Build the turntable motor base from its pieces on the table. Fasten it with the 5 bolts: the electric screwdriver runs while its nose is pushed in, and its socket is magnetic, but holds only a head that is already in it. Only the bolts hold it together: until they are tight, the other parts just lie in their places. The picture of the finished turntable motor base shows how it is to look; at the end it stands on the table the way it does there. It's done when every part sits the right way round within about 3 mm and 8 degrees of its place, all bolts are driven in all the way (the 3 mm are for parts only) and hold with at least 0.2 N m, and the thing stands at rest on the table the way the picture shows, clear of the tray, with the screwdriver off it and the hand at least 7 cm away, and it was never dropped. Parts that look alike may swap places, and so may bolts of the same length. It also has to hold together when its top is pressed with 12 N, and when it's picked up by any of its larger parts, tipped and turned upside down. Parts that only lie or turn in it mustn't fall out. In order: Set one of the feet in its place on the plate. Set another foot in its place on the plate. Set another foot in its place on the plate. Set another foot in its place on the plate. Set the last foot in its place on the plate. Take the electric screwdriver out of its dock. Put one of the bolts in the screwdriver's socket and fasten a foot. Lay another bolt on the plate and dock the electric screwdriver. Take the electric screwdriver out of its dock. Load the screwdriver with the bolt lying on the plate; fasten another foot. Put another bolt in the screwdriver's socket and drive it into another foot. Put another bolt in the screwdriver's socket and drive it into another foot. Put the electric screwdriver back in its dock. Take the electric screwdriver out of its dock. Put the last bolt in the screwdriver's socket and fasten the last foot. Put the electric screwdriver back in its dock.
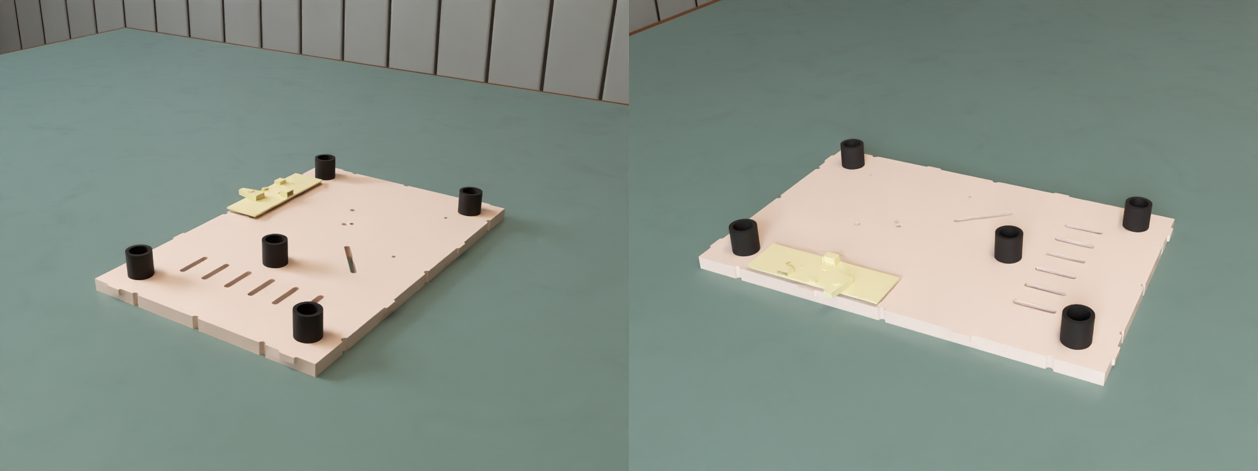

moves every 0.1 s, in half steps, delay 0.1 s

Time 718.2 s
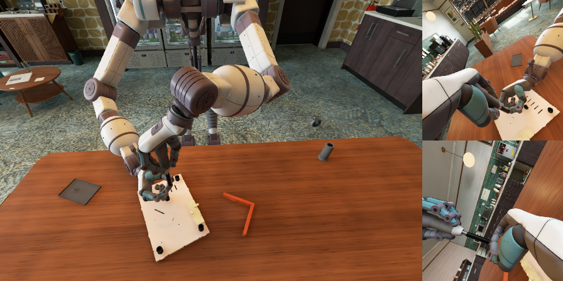C543 R465641342595479479480506402000t525550633i528566635m509556579e359617467 L465609341506600497595495531017t523462652i534419655m507430652e559590426

Li497520493
hold
hold
hold
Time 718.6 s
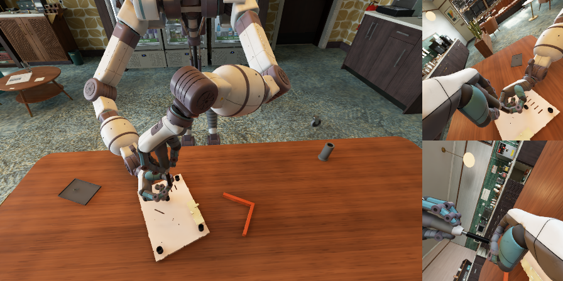C543 R465640342595479479480506402000t525550633i528566635m509556579e359617467 L465609341506600497595495531017t523462652i534419654m507430652e558589425

hold
Rt500508496
L500498502
Rt500508495 L500500502
L500500502500490500500
L500500500500476500500
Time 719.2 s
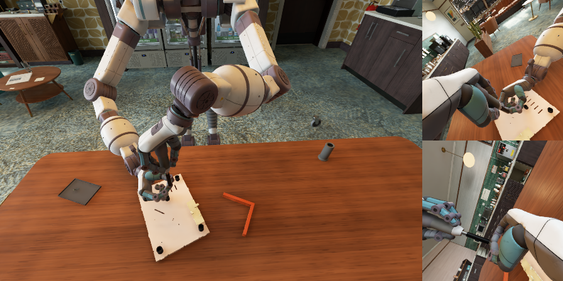C543 R465640342595479479480506402000t524550633i528566635m509556579e359617467 L465609341507600497594495533017t523462652i534419654m507430652e559590426

L500500502500466500500
L500500502500462500500
L500500502500460500500
L502500502500460500500
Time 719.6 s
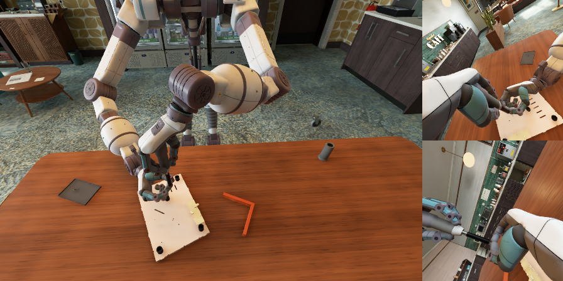C543 R465641342595479479480506402000t524550633i528566635m509556579e359617467 L465609341507600499582495556017t523462652i534419654m507430652e560592428

L500500502500460500500
L500500502500460498500
L498500502500462498500
L500498502498462500500
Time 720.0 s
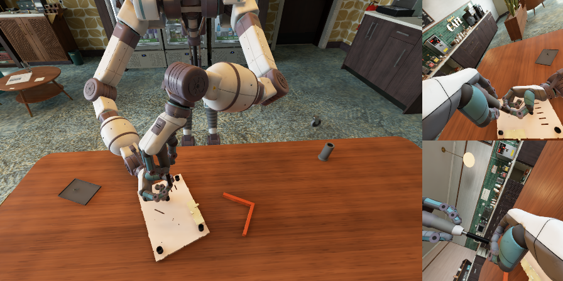C543 R465641342595479479480506402000t524550633i528566635m509556579e359617467 L465609341507600501566494575017t523462652i534419654m507430652e559594429

L500500502498460500500
L500500502500460498500
L498500502500462498500
R500498500 L500500500500466498500
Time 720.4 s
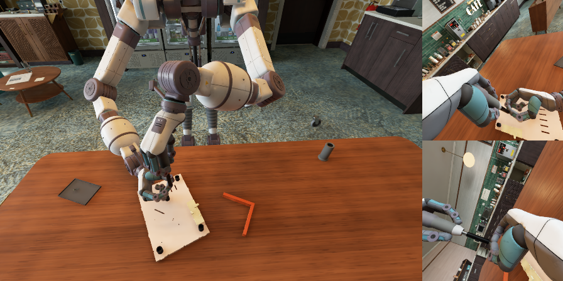C543 R465640342595479479480506402000t524550633i528566635m509556579e359617467 L465609342507600503540495591017t523462652i534419654m507430652e555597429

L500500502500470500500
L500500502500476500500
L500498502500484500500
L500496500500492498500
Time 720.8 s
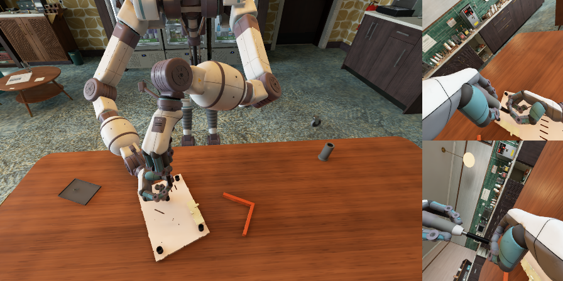C543 R465640342595479479480506402000t524550633i528566635m509556579e359617467 L465609342506600504524494597017t523462652i534419654m507430652e552598430

hold
hold
hold
hold
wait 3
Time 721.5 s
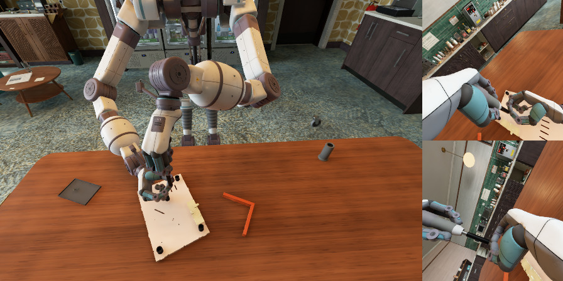C543 R465640342595479479480506402000t524550633i528566635m509556579e359617467 L465609342506600504522494597017t523462652i534419654m507430652e552598429

L500496502
L500494502
hold
hold
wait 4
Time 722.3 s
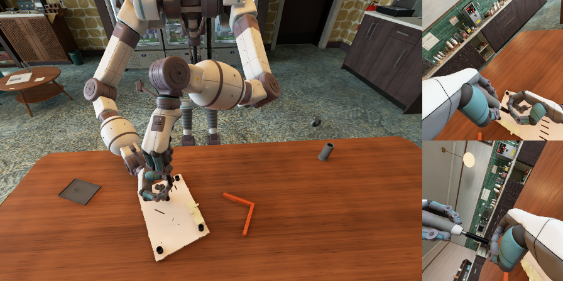C543 R465640342595479479480506402000t524550633i528566635m509556579e359617467 L465609342506600504522494597017t523462652i534419654m507430652e552598429

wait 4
Lt504468487
hold
hold
Lt503468487
hold
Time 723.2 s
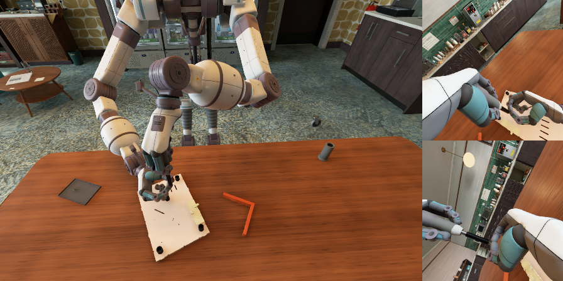C543 R465640342595479479480506402000t524550633i528566635m509556579e359617467 L465609342506600504522494597017t523462652i534419654m507430652e552598429

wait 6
L498498500
L498498500498498500500
L498500500t502468487
L500502502
Lm501508496
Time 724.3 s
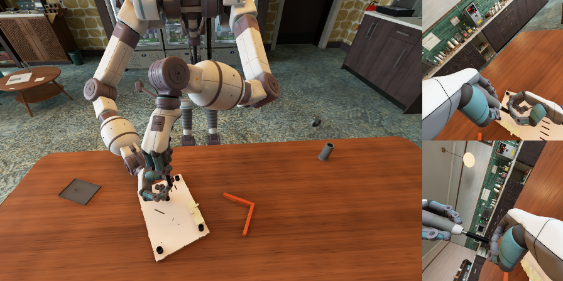C543 R465640342595479479480506402000t524550633i528566635m509556579e359617467 L465609342506600504522495598017t523462652i534419654m507430652e552598429

L500500500500502500500
L500500500500514500500m500508496
L500502500500526500500
L502500498500534500500
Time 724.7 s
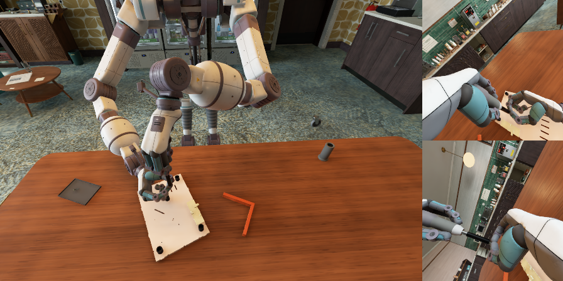C543 R465640342595479479480506402000t524550633i528566635m509556579e359617467 L465609342507600503527495596017t523462652i534419654m508430652e552598430

L502500498500538500500e526488500
L500500500500540502500
L500502500500540502500
L500502500500540502500
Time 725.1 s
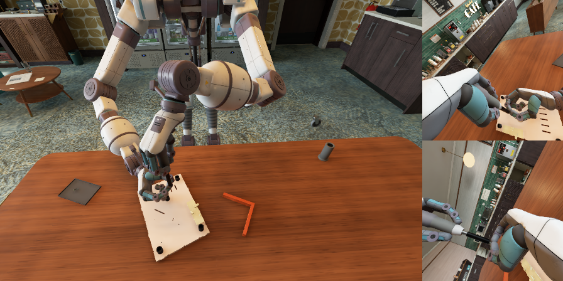C543 R465640342595479479480506402000t524550633i528566635m509556579e359617467 L465609342507600501552495586017t523462652i534419654m508430652e557596429

L500500498500540500500
L500500500500540500500
L500500500502540502500
L500502500502540502500
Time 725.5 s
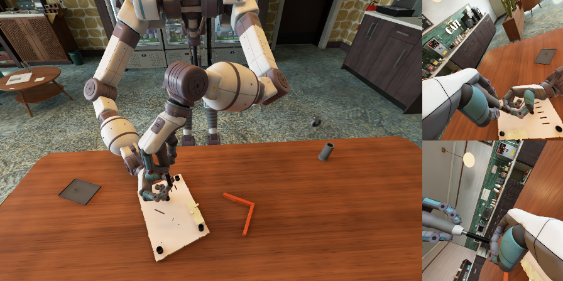C543 R465640342595479479480506402000t524550633i528566635m509556579e359617467 L465609341507600499576495565017t523462652i534419654m508430652e560593428

L500500498500540502500
L500500498500538500500
L500500500500534500500
L498500500500528500500
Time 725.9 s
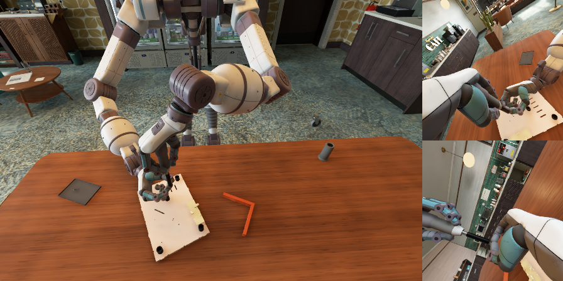C543 R465640342595479479480506402000t524550633i528566635m509556579e359617467 L465609341507600497589495546017t523462652i534419654m508430652e560591427

L500500500500522502500
L500498500500516502500
L500498500500510500500
hold
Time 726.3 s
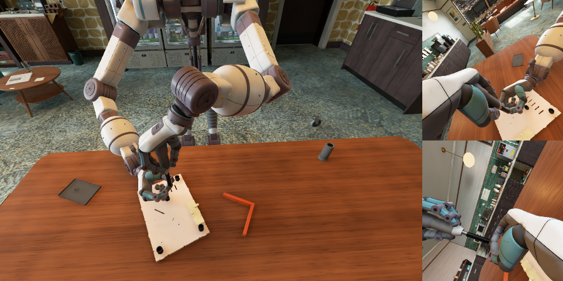C543 R465640342595479479480506402000t524550633i528566635m509556579e359617467 L465609341506600496595496532017t523462652i534419654m508430652e559589426

L500498500
hold
hold
hold
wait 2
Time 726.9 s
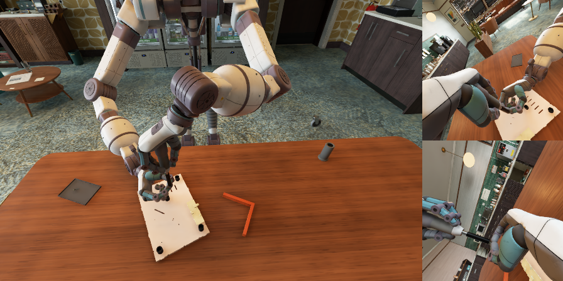C543 R465640342595479479480506402000t524550633i528566635m509556579e359617467 L465609341506600496595495531017t523462652i534419654m508430652e559589426

L500496502
L500494502
L500494500
hold
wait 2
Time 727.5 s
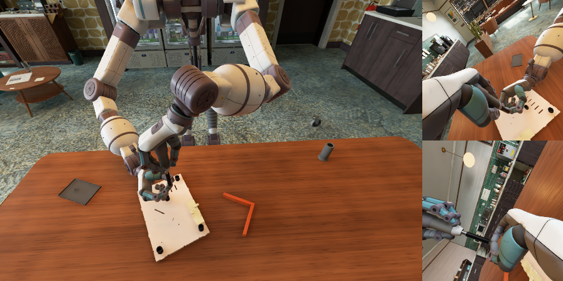C543 R465640342595479479480506402000t524550633i528566635m509556579e359617467 L465608341506600496595495531017t523462652i534419654m508430652e559589425

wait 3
L498498502
L499500504
L501502504
L500502502
L500504500
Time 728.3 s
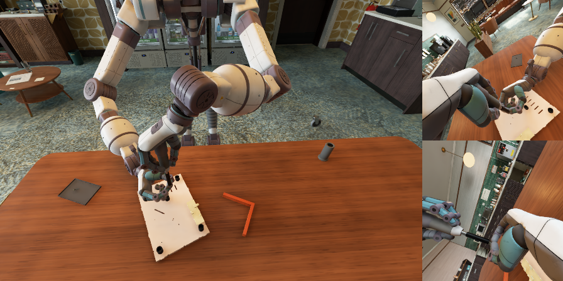C543 R465640342595479479480506402000t524550633i528566635m509556579e359617467 L465609341506600496595495531017t523462652i534419654m508430652e559589426

L500506500
L500508500502500500500
L500508502
L500508502
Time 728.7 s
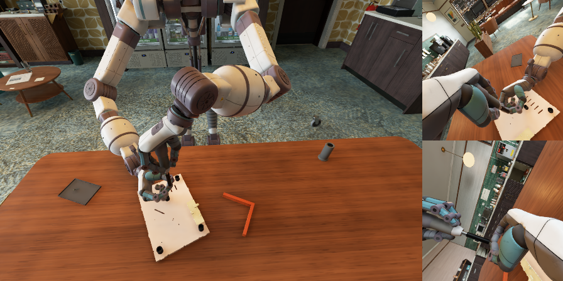C543 R465641342595479479480506402000t524550633i528566635m509556579e359617467 L464610341506600497595495531017t523462652i534419654m508430652e559590426

L500510502
L502510502
L502512500
L500512500
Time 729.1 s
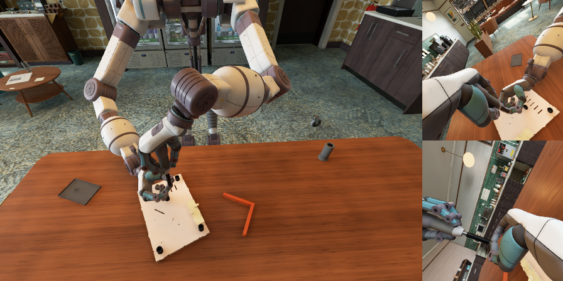C543 R465641342595479479480506402000t524550633i528566635m509556579e359617467 L465610341506600497595495531017t523462652i534420654m508430651e559590426

L498512500
R500498500t502508496 L500498500
L500496502
hold
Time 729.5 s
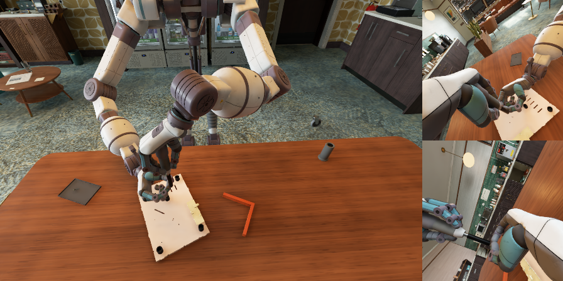C543 R464641342595478479480506402000t524550633i528567635m509556579e359617467 L465610341507600497595494531017t522462652i534420654m508430651e559589426

hold
hold
hold
Lt504468487
L498500502
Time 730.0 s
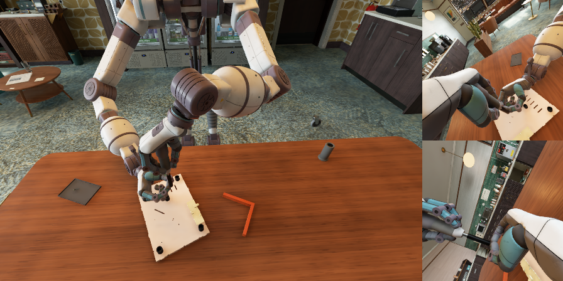C543 R464641342595479479480506402000t524550633i528567635m509556579e359617467 L465610341507600496595495531017t522462652i534420654m508430651e559590426

L498498502
L498496500
L498496500
hold
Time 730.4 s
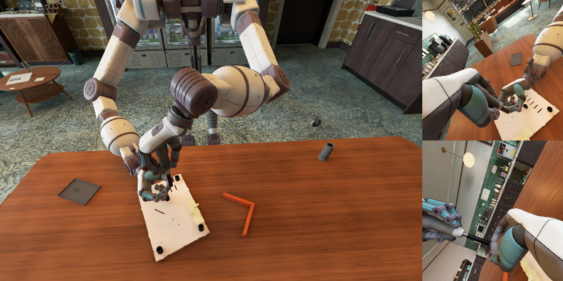C543 R464641342595479479480506402000t524550633i528567635m509556579e359617467 L465610341507600496595494531017t523462652i534420654m508430651e559590426

hold
hold
hold
hold
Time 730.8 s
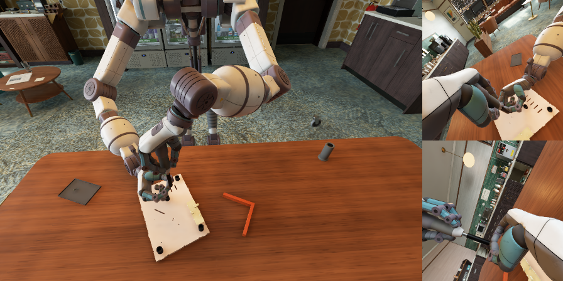C543 R464641342595479479480506402000t524550633i528566635m509556579e359617467 L465610341507600497595495531017t523462652i534420654m508430651e559589426

hold
L500498502
L500494502
hold
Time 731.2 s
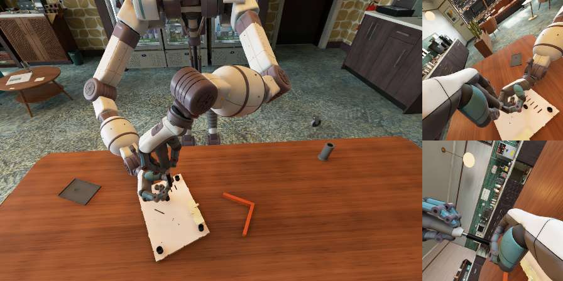C543 R464641342595479479480506402000t524550633i528566635m509556579e359617467 L465610341507600497595495531017t523462652i534420654m508430651e559590426

L500494500
hold
hold
hold
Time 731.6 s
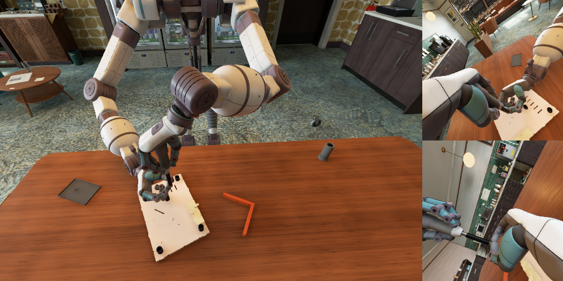C543 R464641342595479479480506402000t524550633i528566635m509556579e359617467 L465609341506600497595495531017t523462652i534420654m508430651e559589426

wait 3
L498494502
L498492502
L498490500
L498492500
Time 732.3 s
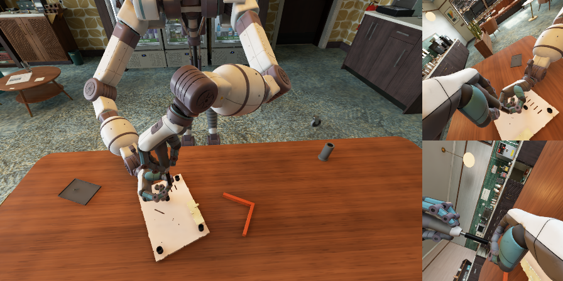C543 R464641342595479479480506402000t524550633i528566635m509556579e359617467 L464609341506600497595495531017t523462652i534420654m508430651e559589426

L500492500
L500490500
L500488500
L500488500
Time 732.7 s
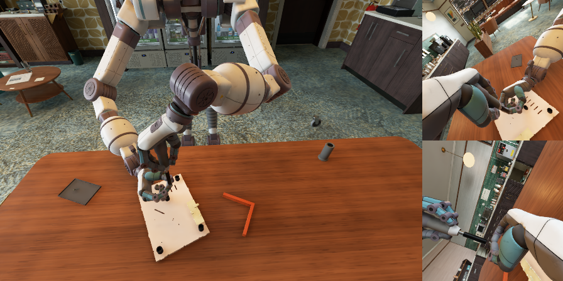C543 R464641342595479479480506402000t524550633i528566635m509556579e359617467 L464607341506600497595495531017t523462652i534420654m508430651e559588425

L503486495
L507482491
R500500500 L508478489
L508480489
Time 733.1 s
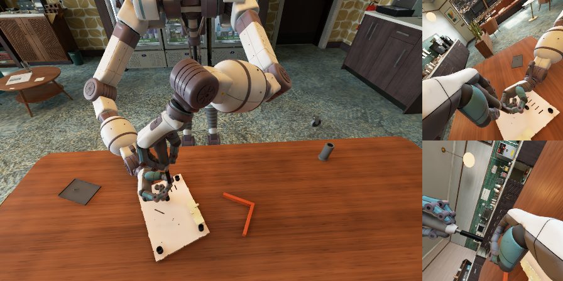C543 R464641342595479479480506402000t524550633i528566635m509556579e359617467 L465604340506600497595495531017t523462652i534420654m508430651e559587424

L507482491m500507497
L505486493
L503490495
L502494498
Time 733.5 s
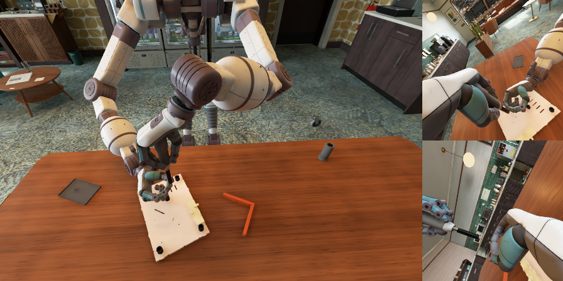C543 R464641342595479479480506402000t524550633i528566635m509556579e359617467 L466602338506600497595495531017t523462652i534419654m508430652e559585423

hold
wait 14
L497508507
L496518513500500502500
L494526517
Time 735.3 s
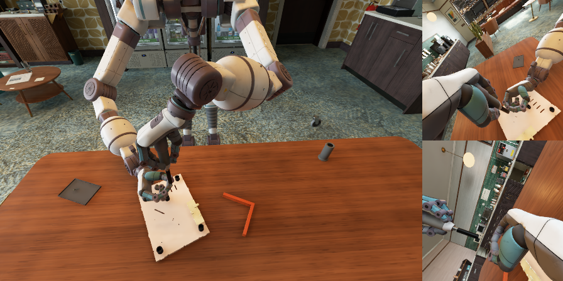C543 R464641342595479479480506402000t524550633i528566635m509556579e359617467 L466603339506600497595495531017t523462652i534419654m508430652e559586424

L496522513
L497518508
L499512504
hold
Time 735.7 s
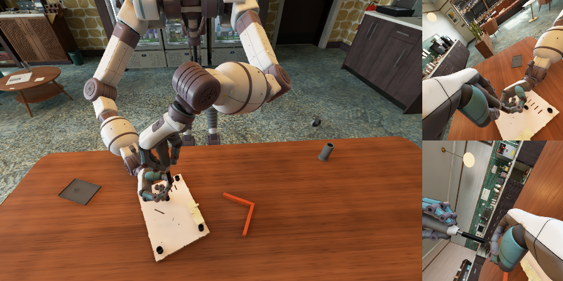C543 R464641342595479479480506402000t524550633i528566635m509556579e359617467 L465607341506600497595496531017t523462652i534419654m508430652e560589426

L500500500
L500498500
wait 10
L498498498
L495500497
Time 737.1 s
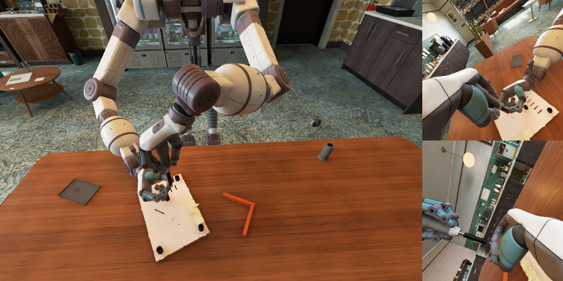C543 R464641342595479479480506402000t524550633i528566635m509556579e359617467 L465608341505600497595496531017t523462652i534419654m508430652e559589426

L495502497
hold
L500502500
L500502502
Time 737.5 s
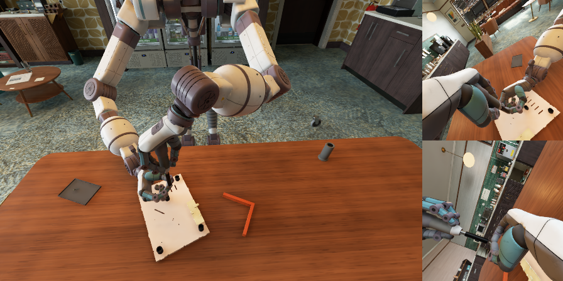C543 R464641342595479479480506402000t524550633i528566635m509556579e359617467 L465609340505600497595496531017t523462652i534419654m508430652e559589425

L500502502
L500502500
hold
L498502500
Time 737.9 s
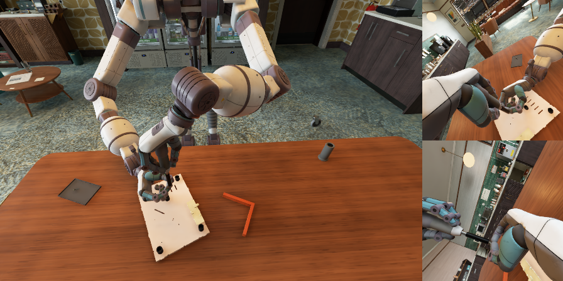C543 R464641342595479479480506402000t524550633i528566635m509556579e359617467 L465609341505600497595496531017t523462652i534419654m508430652e559590426

L498502500
L500498500
hold
hold
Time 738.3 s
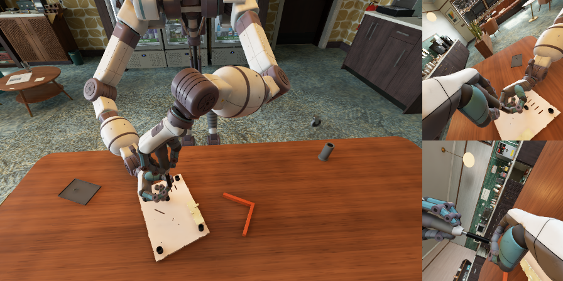C543 R464641342595479479480506402000t524550633i528566635m509556579e359617467 L464610340505600497595496531017t523462652i534419654m508430652e559590426

L500498502
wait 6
L500500500500498500500
L500502502500486500500
L500502502500472500500
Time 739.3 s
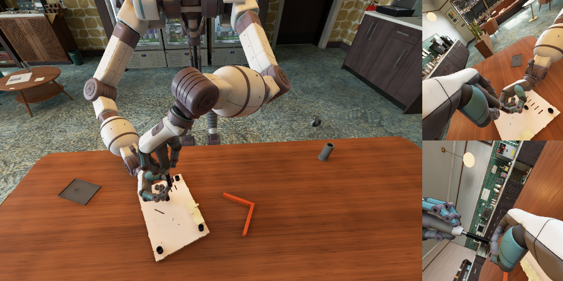C543 R464641342595479479480506402000t524550633i528566635m509556579e359617467 L465609341505600497595496532017t523462652i534419654m508430652e559590426

L500500502500464500500
L500500502500462500500
L500500502500460500500
L502502502500460500500
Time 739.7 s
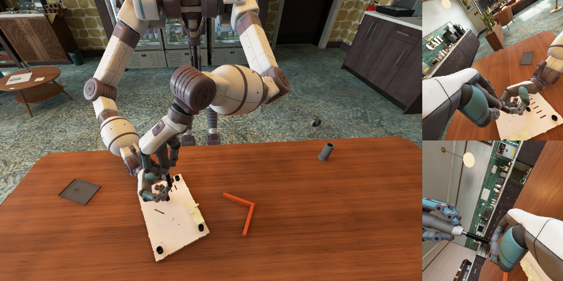C543 R464641342595479479480506402000t524550633i528566635m509556579e359617467 L465610341506600499585496552017t523462652i534419654m508430652e560592428

L500502502498460500500
L500500502498460500500
L500500502498460500500
L500500502500462500500
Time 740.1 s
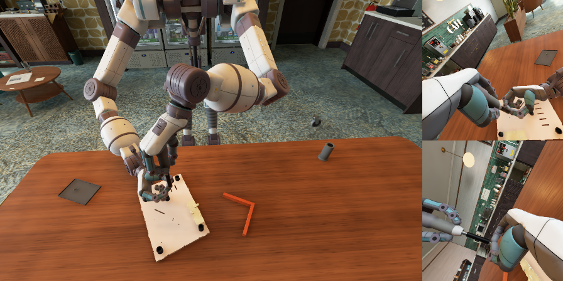C543 R464641342595479479480506402000t524550633i528566635m509556579e359617467 L465610341506600500567496574017t523462652i534419654m508430652e559595429

L500502502500462498500
L500502502500462498500i497521493
L498502502500462498500
L500500502500466498500
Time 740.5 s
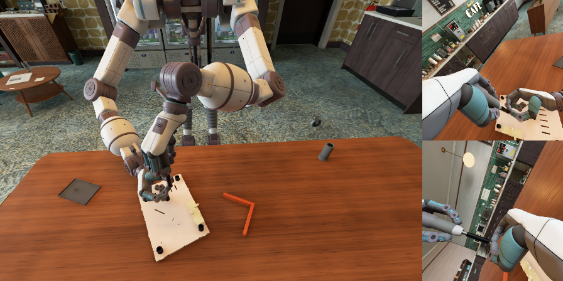C543 R464641342595479479480506402000t524550633i528566635m509556579e359617467 L465610341505600502545496589017t523462652i534420654m508430652e557597430

L498500502500472498500
L500500502498478498500
Rt502508495 L498500502500486498500
L500498500500494500500
